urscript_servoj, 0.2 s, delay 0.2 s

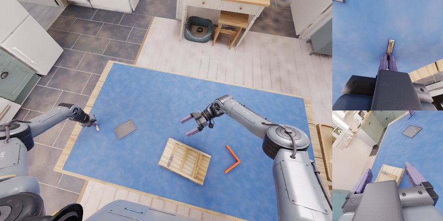R joints 67 21 -112 55 -53 66 31, 410 -65 202, -57 73 -38, 80 38 -47, 94. L joints 39 60 -89 53 -41 5 -51, 345 589 17, 0 0 -100, -69 72 -1, 7. Torso joints 746. Base. Camera 215 12 933, 35 8 -93, 21 -98 0
servoj([1.1691, 0.3639, -1.9503, 0.9685, -0.9268, 1.1482, 0.5327]) # right
rq_move(0) # right
servoj([0.6888, 1.0408, -1.5568, 0.9337, -0.7071, 0.0788, -0.8846]) # left
rq_move(236) # left
set_torso([0.746])
set_base([0.000, 0.000, 0.0000])

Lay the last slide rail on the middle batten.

servoj([1.1707, 0.3667, -1.9479, 0.9734, -0.9285, 1.1457, 0.5334]) # right
servoj([0.7517, 1.1523, -1.5856, 1.1311, -0.7407, 0.0192, -0.8273]) # left
rq_move(255) # left
set_torso([0.745])
